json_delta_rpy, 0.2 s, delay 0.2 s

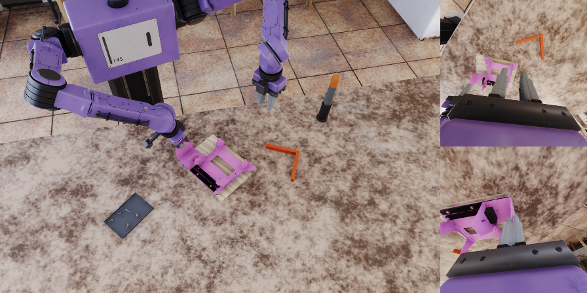R 408 46 854, -8 25 -97, -94 -34 -1, 0. L 502 328 1048, 1 0 -100, 91 41 1, 28. Base. Camera 1162 -136 1932, -52 24 -82, 41 91 0

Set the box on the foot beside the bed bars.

{"right": {"position": {"x": 0.5, "y": -0.1, "z": -0.3}}}
